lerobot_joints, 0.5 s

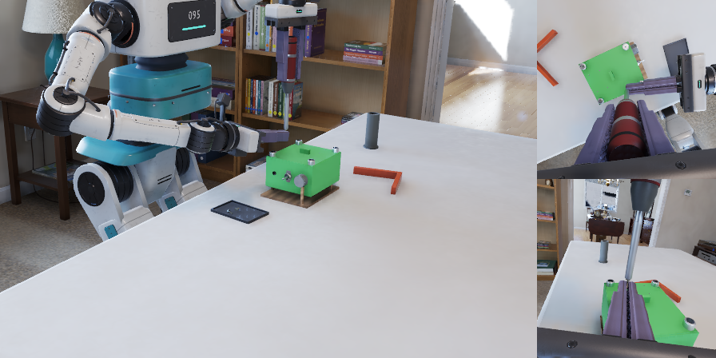R joints 42 57 -73 112 -23 19 -104, 433 -20 147, 29 95 -16, 96 -29 0, 2. L joints 118 8 -98 81 -62 91 -126, 439 -10 299, 0 0 -100, -29 -96 0, 34. Torso joints 335. Camera 1226 -1449 615, -47 81 -34, 86 51 3
{"right_j1.pos": 41.7, "right_j2.pos": 57.0, "right_j3.pos": -73.0, "right_j4.pos": 112.0, "right_j5.pos": -22.8, "right_j6.pos": 18.5, "right_j7.pos": -103.7, "right_grip.pos": 1, "left_j1.pos": 118.0, "left_j2.pos": 8.2, "left_j3.pos": -98.0, "left_j4.pos": 80.6, "left_j5.pos": -62.1, "left_j6.pos": 91.5, "left_j7.pos": -126.2, "left_grip.pos": 26, "t1.pos": 334.9}

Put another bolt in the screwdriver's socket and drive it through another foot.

{"right_j1.pos": 41.1, "right_j2.pos": 56.9, "right_j3.pos": -72.3, "right_j4.pos": 112.0, "right_j5.pos": -22.5, "right_j6.pos": 18.8, "right_j7.pos": -104.2, "right_grip.pos": 0, "left_j1.pos": 117.6, "left_j2.pos": 8.4, "left_j3.pos": -98.1, "left_j4.pos": 81.4, "left_j5.pos": -62.5, "left_j6.pos": 90.6, "left_j7.pos": -125.9, "left_grip.pos": 0, "t1.pos": 335.0}
